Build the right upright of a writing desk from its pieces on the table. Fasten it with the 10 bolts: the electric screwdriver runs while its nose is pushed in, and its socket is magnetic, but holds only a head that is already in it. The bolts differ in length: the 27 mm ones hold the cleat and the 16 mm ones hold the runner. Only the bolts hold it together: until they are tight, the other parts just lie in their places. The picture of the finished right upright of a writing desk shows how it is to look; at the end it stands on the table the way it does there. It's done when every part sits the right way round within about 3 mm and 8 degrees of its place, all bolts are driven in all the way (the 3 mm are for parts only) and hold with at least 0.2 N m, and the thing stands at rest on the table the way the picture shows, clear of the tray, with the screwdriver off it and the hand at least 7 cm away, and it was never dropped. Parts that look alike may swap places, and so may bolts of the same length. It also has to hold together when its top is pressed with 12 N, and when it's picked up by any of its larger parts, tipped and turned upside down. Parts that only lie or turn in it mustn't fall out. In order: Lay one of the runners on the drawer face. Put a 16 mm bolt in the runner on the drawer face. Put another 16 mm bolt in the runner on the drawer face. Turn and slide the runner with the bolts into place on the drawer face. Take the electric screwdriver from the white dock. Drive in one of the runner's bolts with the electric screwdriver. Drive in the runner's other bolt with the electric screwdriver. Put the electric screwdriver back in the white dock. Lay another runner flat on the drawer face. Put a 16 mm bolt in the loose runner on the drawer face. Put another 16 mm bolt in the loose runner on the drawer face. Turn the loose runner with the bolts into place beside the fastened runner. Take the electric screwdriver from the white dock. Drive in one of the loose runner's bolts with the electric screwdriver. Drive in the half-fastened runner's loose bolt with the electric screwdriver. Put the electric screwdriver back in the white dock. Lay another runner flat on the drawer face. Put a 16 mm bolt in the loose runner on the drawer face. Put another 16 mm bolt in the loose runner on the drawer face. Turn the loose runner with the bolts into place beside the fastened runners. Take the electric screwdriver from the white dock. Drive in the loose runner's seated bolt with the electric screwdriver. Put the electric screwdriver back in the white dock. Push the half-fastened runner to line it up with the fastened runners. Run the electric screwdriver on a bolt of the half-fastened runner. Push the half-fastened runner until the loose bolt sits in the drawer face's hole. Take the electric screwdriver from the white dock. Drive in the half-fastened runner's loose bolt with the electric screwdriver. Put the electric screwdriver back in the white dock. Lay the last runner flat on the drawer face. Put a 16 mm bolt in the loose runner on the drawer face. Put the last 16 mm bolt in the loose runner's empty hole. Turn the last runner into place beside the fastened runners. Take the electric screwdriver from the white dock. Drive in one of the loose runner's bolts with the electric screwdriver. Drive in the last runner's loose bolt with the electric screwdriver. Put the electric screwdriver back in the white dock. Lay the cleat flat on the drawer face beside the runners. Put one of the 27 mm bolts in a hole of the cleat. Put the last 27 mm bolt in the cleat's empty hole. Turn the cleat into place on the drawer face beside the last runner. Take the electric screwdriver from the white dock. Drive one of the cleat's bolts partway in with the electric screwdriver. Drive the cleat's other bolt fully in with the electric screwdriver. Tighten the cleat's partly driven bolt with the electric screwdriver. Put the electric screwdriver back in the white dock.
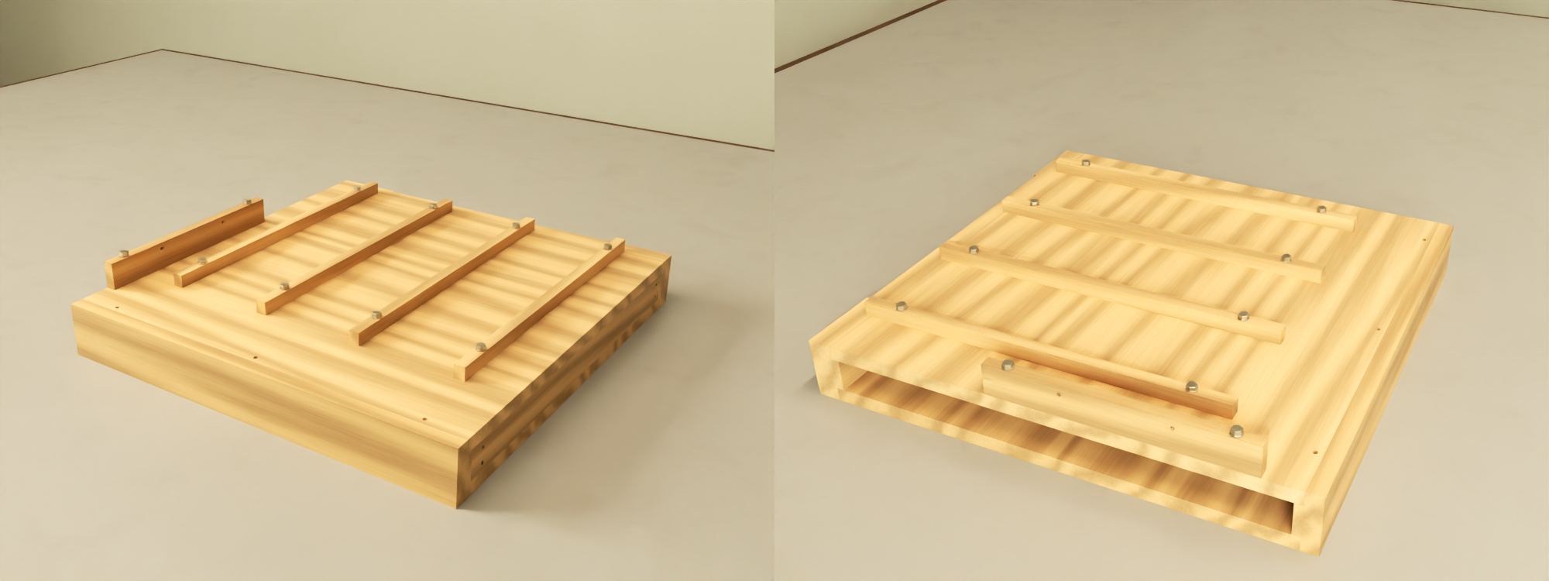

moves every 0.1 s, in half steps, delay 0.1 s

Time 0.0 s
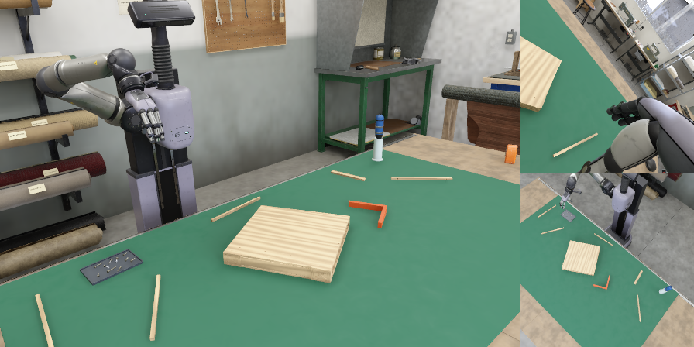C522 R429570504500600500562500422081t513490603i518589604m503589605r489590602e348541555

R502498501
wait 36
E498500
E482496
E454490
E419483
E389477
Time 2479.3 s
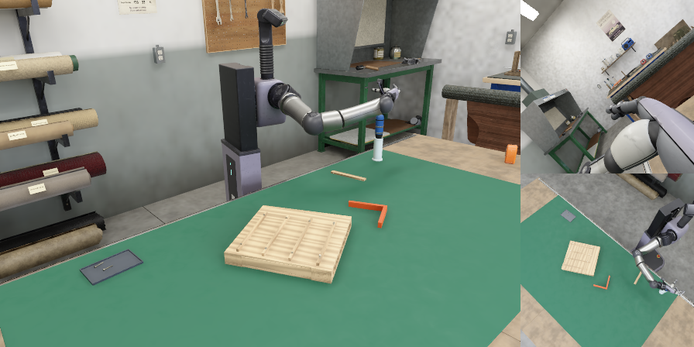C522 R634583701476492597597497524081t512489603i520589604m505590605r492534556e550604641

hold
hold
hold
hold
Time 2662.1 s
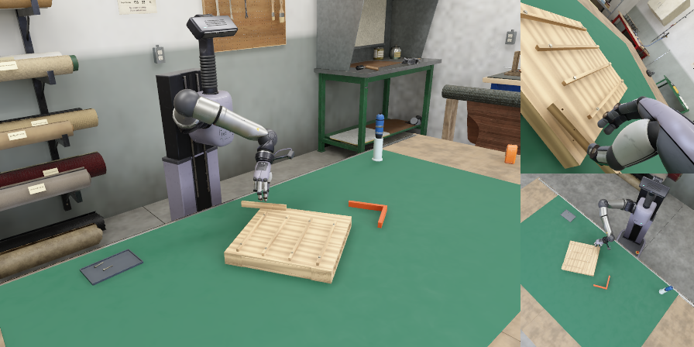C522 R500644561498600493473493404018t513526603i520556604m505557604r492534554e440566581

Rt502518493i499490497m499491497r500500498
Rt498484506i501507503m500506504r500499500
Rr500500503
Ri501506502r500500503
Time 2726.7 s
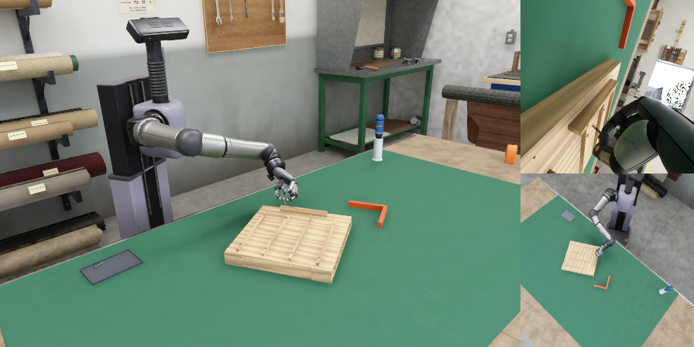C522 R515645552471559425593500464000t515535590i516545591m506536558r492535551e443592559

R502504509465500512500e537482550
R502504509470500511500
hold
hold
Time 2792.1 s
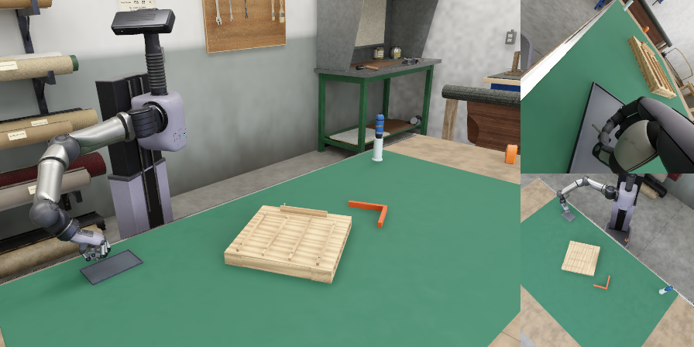C522 R379659497500600500594500533000t515534590i516546591m505537558r492535551e344593555

Re493532504
hold
R500500502e498520500
hold
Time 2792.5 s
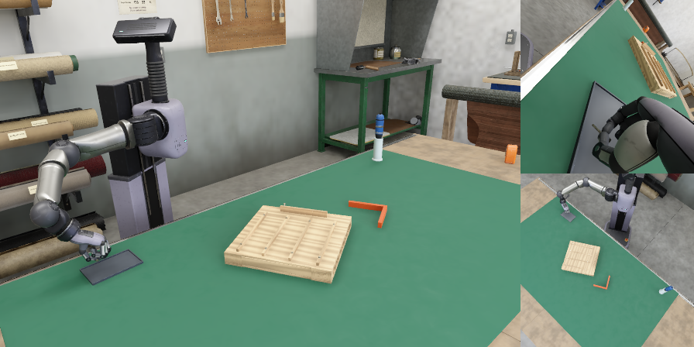C522 R379659497500600499594500533000t515534590i516546591m505537558r492535551e343597556

hold
R502498502
hold
Rt499501500
hold
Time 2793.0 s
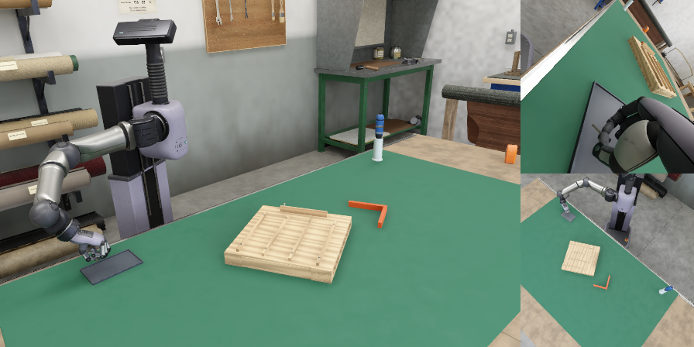C522 R379659497500600500594500533000t515534590i516546591m505537558r492535551e342599556

hold
Rt500501499
hold
E504499
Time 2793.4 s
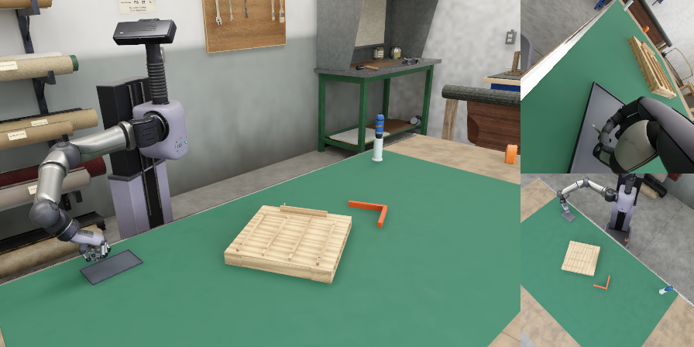C522 R379659497500600500594500533000t515534590i516546591m505537558r492535551e342599556

E522497
E552492
E587488
E614484
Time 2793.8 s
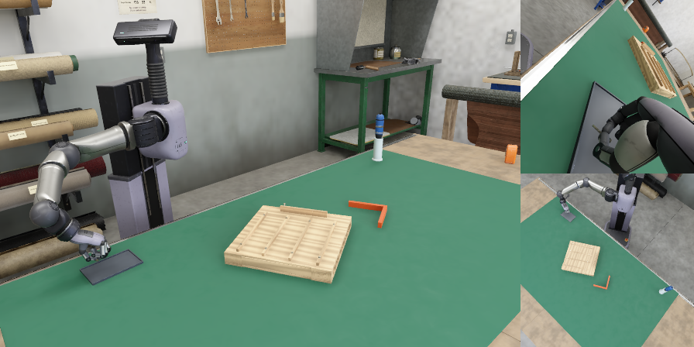C522 R379659497500600500594500533000t515534590i516546591m505537558r492535551e342599556

E628482
E625482
E606485
E574489
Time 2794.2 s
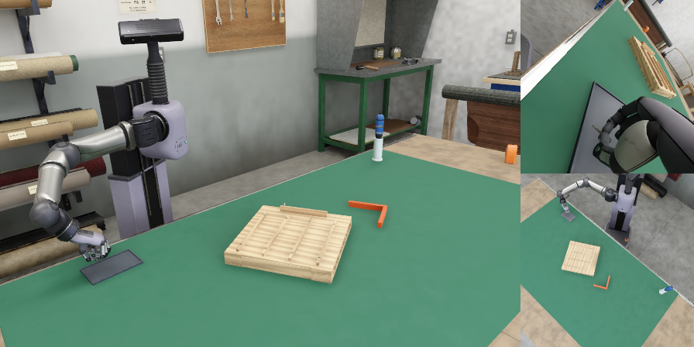C522 R379659497500600500594500533000t515534590i516546591m505537558r492535551e342599556

hold
hold
hold
hold
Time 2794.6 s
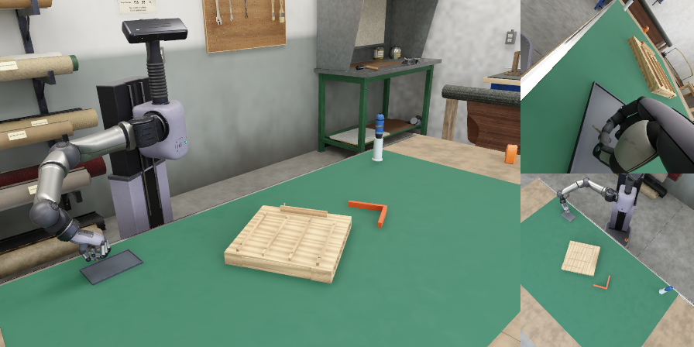C522 R379659497500600500594500533000t515534590i516546591m505537558r492535551e342599556

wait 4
R502492501
R500466503
R502436504
R511406505500502500500
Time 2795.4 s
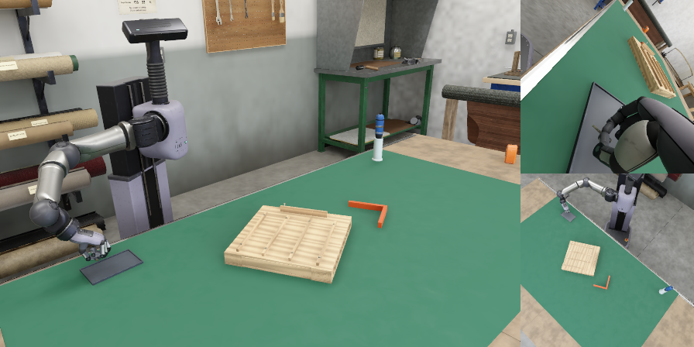C522 R379658497500600500594500533000t515534590i516546591m505537558r492535551e342598556

R529394508499506502500
R568416512496514502500
R604450516493522503500
R630478518492528501500
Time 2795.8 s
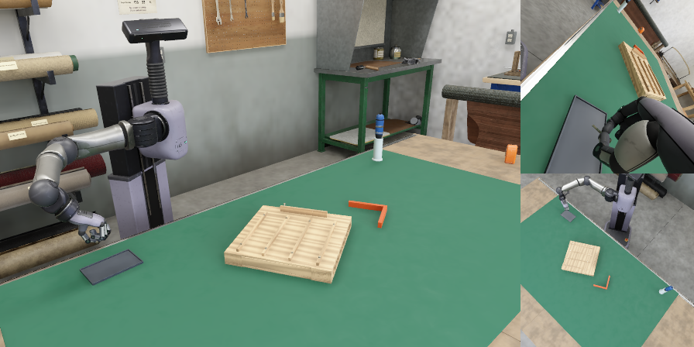C522 R383644498499600499595501530000t515534590i516546591m505537558r492535551e340595558

R642490519490532500500
R644496523488532499500
R646496524488532499500
R647498525488532499500
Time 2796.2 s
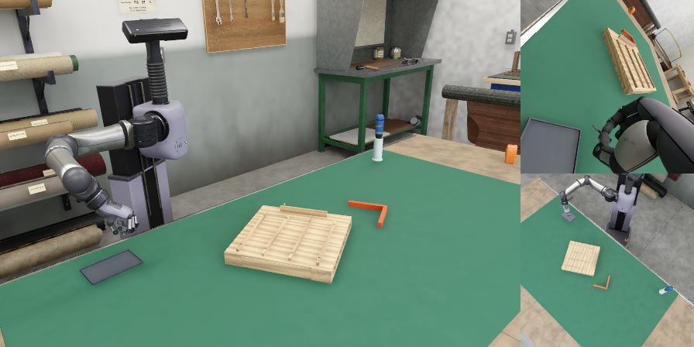C522 R404641500497600494599504515000t515534590i516546591m505537558r492535551e341593557

R648498524488532499500
R648498524488532499500
R650498522488532499500
R648498524488532499500
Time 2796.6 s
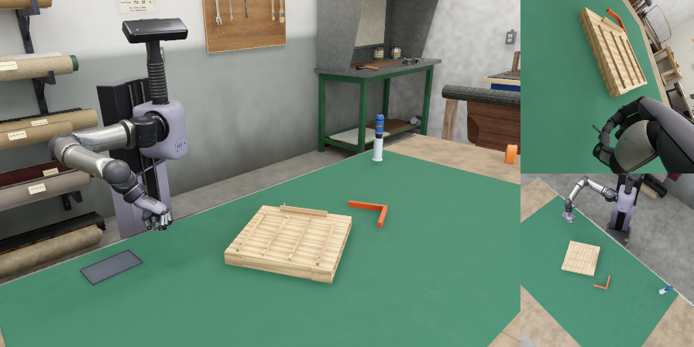C522 R426641503495599489600505497000t515534590i516546591m505537558r492535551e347591552

R648498524488532499500
R647496525488532499500
R647494525488532499500
R648494524488532499500
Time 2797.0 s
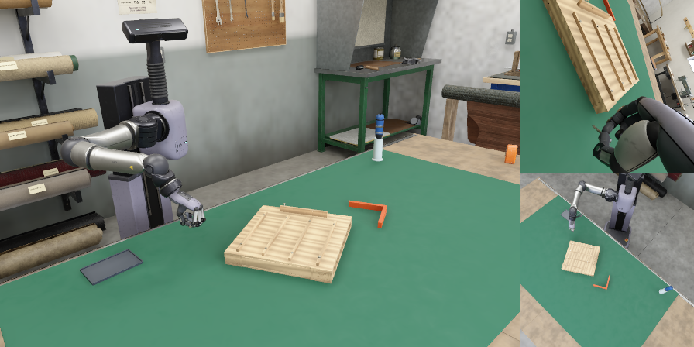C522 R449641506492598484598505480000t515534590i516546591m505537558r492535551e361592543

R648494524488534499500
R647496523487534501500
R645496521487534501500
R644496520487532501500
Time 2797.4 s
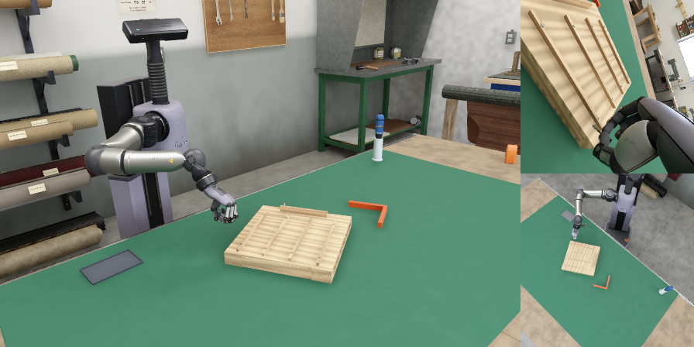C522 R472641510488597480593504463000t515534590i516545591m505537558r492535551e381597537

R641496521489532502500e660522515
R629494520489530502500
R610494518490526500500
R572494513i500499500
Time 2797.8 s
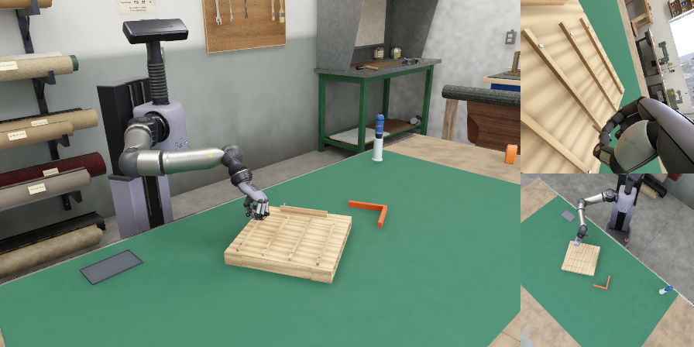C522 R495640512484596477585502447000t515534590i516545591m505537558r492535551e406601538

R539496508
hold
R503498502
hold
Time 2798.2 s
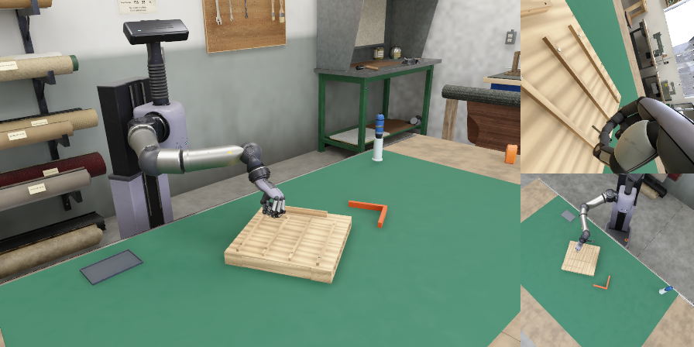C522 R504640514482595476581500441000t515534590i516545591m505537558r492535551e417601541

hold
hold
B502498508
B506495524
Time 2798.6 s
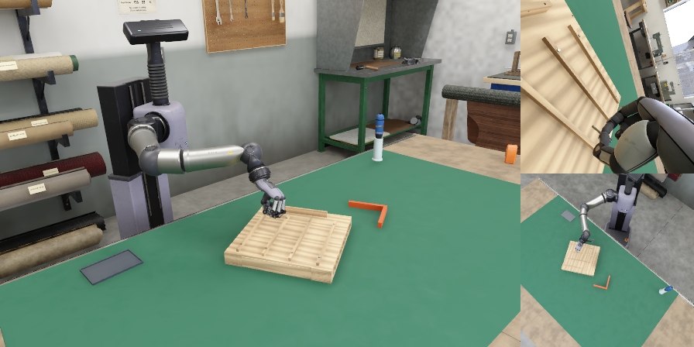C522 R504640514482595476581500441000t515534590i516545591m505537558r492535551e417601541

B511492541
B515490554
B516489560
B515489559
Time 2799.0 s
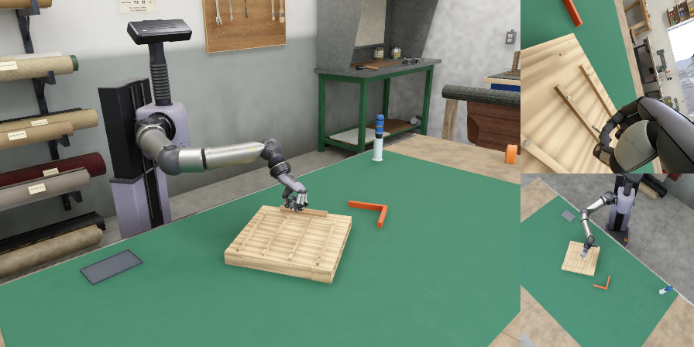C522 R525640525486595474588500453000t515534590i516545591m505537558r492535551e432601540

B513491550
B509493535
B504497516
hold
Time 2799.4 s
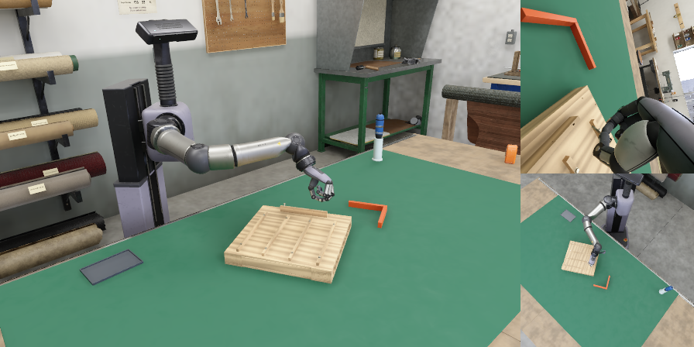C522 R544640539489595472593500465000t515534590i516545591m505537558r492535551e451601542

hold
hold
hold
hold
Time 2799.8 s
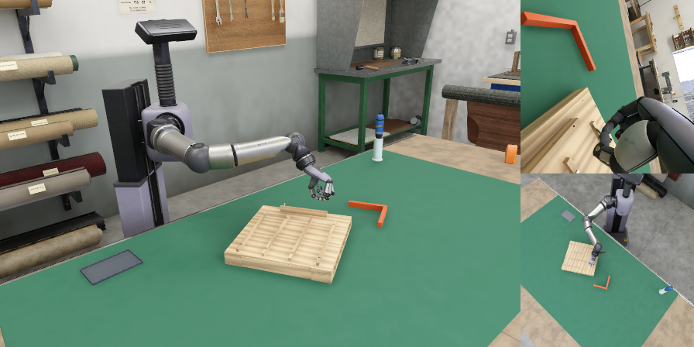C522 R543640539489595472593500464000t515534590i516545591m505537558r492535551e452601542

hold
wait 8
R498500501498500501500
R500506503493500503500
R501512504487500506500
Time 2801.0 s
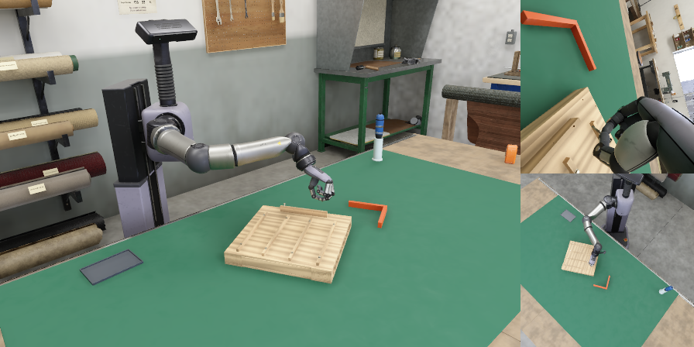C522 R543640539489595471593500464000t515534590i516545591m505537558r492535551e452601542

R502518506481500508500
R502520506478500508500
R499522506478500508500
R499518506482500507500
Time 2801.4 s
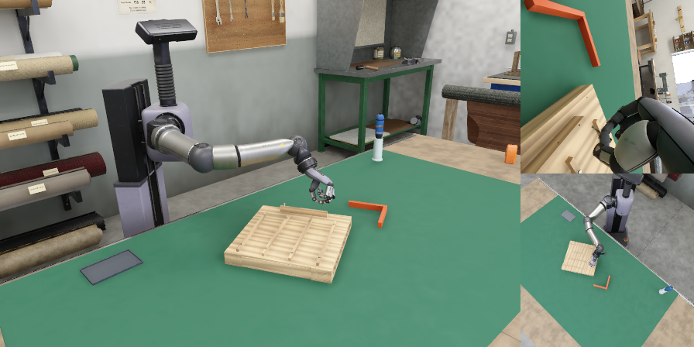C522 R543643539485591462593500464000t515534590i516545591m505537558r492535551e454601544

R499512506488500504500
hold
hold
hold
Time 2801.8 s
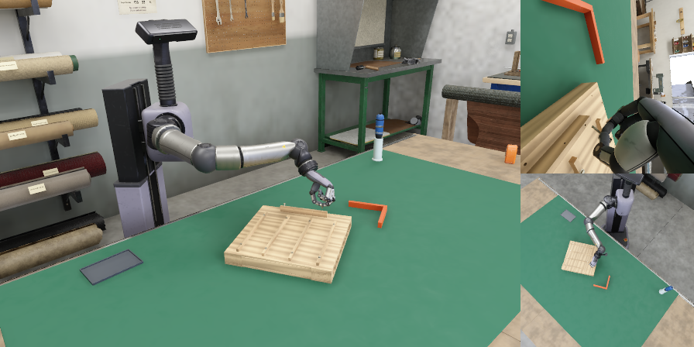C522 R543645539483588457593500464000t515534590i516545591m505537558r492535551e456602545

hold
hold
hold
R498498501
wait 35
R500498503496500501500
R501498504487500506500
R501498507478500510500
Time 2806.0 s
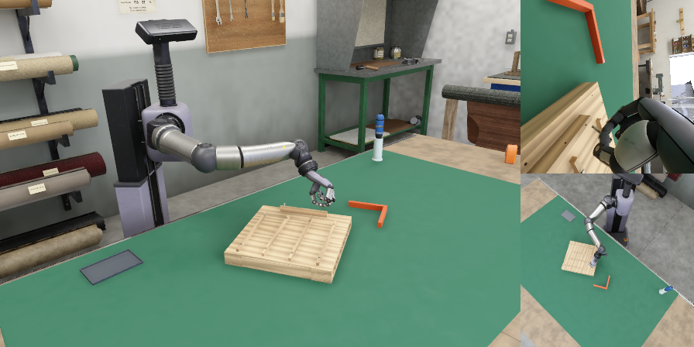C522 R543645539483588456593500464000t515534590i516545591m505537558r492535551e456602546

R502496509470498514500i500499499
R502496509467498514500
R502496509466498515500
R502498509466498515500
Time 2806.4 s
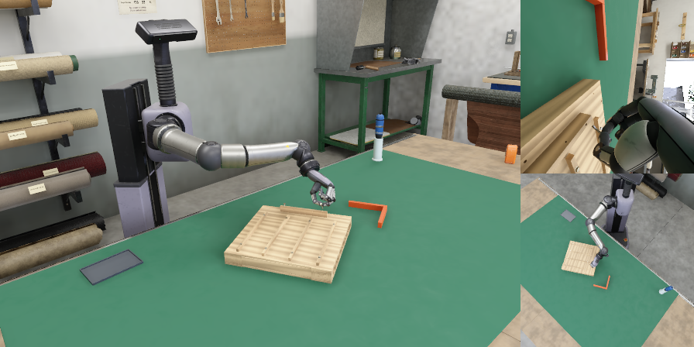C522 R543645539477579443594501465000t515534590i516545591m505537558r492535551e459601549

R502498509463500514500e528490529
R502498509464498513500
R502496509464498513500e529482533
R501496507466498515500
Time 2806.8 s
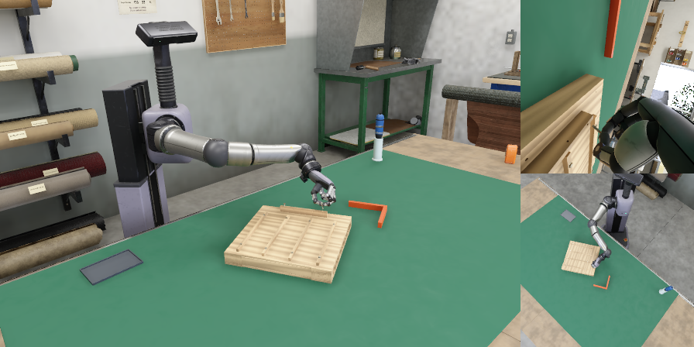C522 R544645540472564429594502465000t515534590i516545591m505537558r492535551e464601553

R502496509466500515500e531478542
R502500509464500516500
R502500509464500513500e531484545
R502502509464498513500
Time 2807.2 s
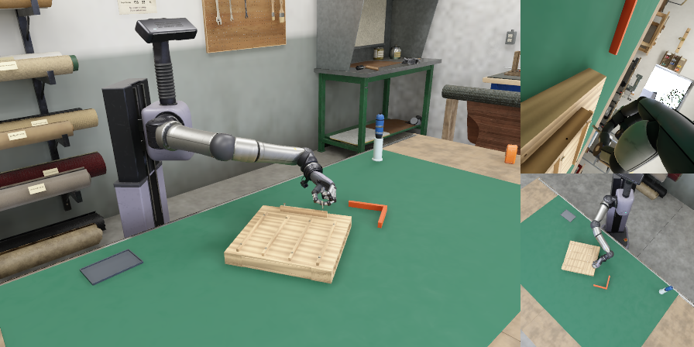C522 R544644540468547418594503465000t515534590i516545591m505537558r492535551e468598559

R502502509469498512500i500499500e526490546
R501500507473500511500
R499500506482500507500
hold
